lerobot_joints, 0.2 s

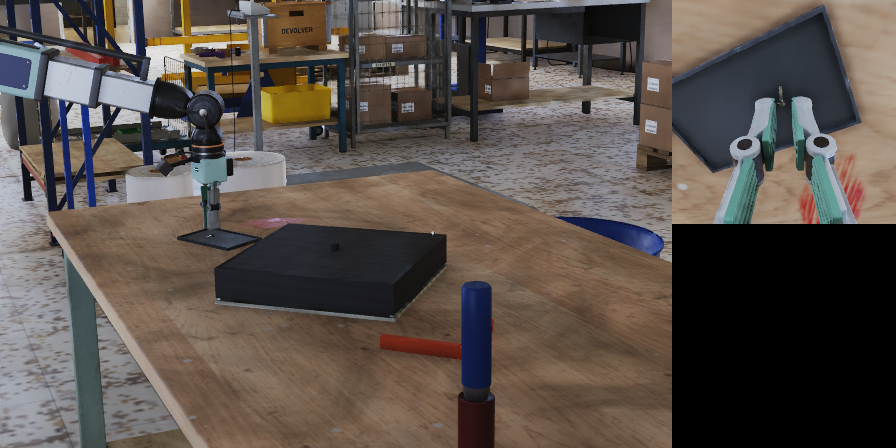R joints 23 76 84 84 0 -76 -27, 609 -239 36, 0 0 -100, -7 100 0, 11. Torso joints 685. Base. Camera -26 -2357 583, 38 89 -25, 92 -40 -2
{"j1.pos": 23.1, "j2.pos": 76.1, "j3.pos": 83.5, "j4.pos": 83.5, "j5.pos": -0.3, "j6.pos": -76.3, "j7.pos": -26.9, "grip.pos": 12, "t1.pos": 685.0, "forward.pos": 0.0, "left.pos": 0.0, "turn_left.pos": 0.0}

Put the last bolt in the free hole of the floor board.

{"j1.pos": 23.3, "j2.pos": 75.4, "j3.pos": 83.7, "j4.pos": 83.7, "j5.pos": 0.0, "j6.pos": -75.2, "j7.pos": -27.2, "grip.pos": 12, "t1.pos": 685.0, "forward.pos": 0.0, "left.pos": 0.0, "turn_left.pos": 0.0}
